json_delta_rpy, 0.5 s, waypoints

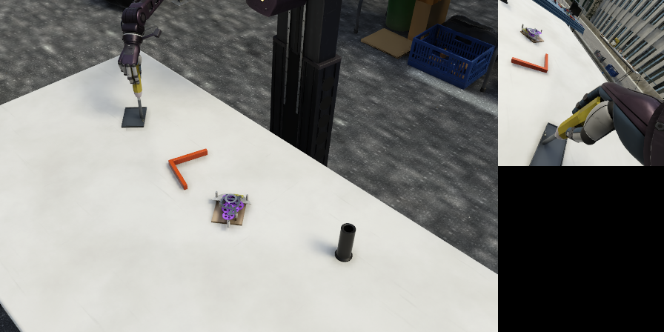R 495 -162 167, 3 10 -99, 71 70 9, 21, tips 13 14 104, 20 46 105, 6 49 105, -8 36 47, -18 35 43. Base. Camera 1107 1311 1164, -44 -60 -66, -81 59 1

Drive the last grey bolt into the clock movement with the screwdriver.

{"arm": {"position": {"x": 12.3, "y": 10.4, "z": 8.8}, "grip": 0.08, "thumb": {"thumb_x": -0.9, "thumb_y": 11.7, "thumb_z": -1.9}, "index": {"index_x": -0.6, "index_y": -3.7, "index_z": -0.9}, "middle": {"middle_x": -1.0, "middle_y": -8.9, "middle_z": -4.5}, "ring": {"ring_x": 0.0, "ring_y": 0.1, "ring_z": -0.2}, "little": {"little_x": 0.3, "little_y": -0.4, "little_z": 0.3}}, "base": {"forward": 0.0, "left": 0.2, "turn_left": 0.0}}
